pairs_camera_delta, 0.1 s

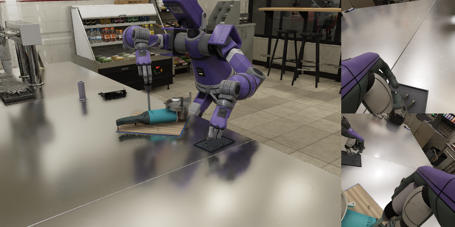R -104 -151 1434, 6 95 31, 8 31 -95, 29, tips 11 23 124, 25 66 125, 7 68 125, -10 43 55. L 153 103 1270, -28 86 43, 18 -39 90, 4, tips 18 -33 106, 18 -61 108, 6 -43 74, -10 -40 66. Base. Camera 572, -2 -94 -34

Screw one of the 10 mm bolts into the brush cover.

R: position x=-1 y=+6 z=+2 rotation rx=+0.4 ry=+0.0 rz=+0.1 grip=-15 thumb thumb_x=+9 thumb_y=+30 thumb_z=-9 index index_x=-4 index_y=-15 index_z=-5 middle middle_x=-1 middle_y=-15 middle_z=-5 | L: position x=+0 y=+1 z=+0 rotation rx=+0.0 ry=+0.1 rz=+0.0 grip=+1 thumb thumb_x=+0 thumb_y=+0 thumb_z=+0 index index_x=+0 index_y=+0 index_z=+0 middle middle_x=-1 middle_y=+0 middle_z=+0 ring ring_x=+0 ring_y=+0 ring_z=+0
